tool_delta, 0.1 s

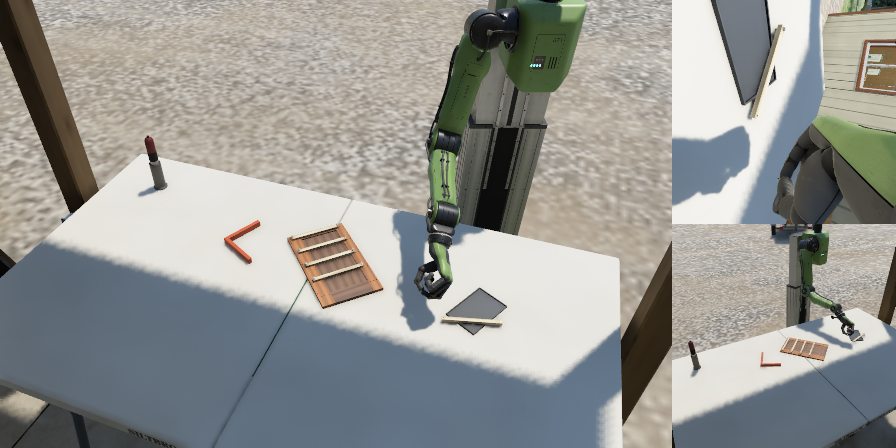R 212 1111 1014, -71 57 -41, 59 17 -79, 0, tips 17 39 106, 19 52 108, 7 44 68, -10 41 61. Base. Camera 1197, -1 65 76, 100 1 0

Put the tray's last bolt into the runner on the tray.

R524505517t500502499i501498498m500500501r500500500 B500500500
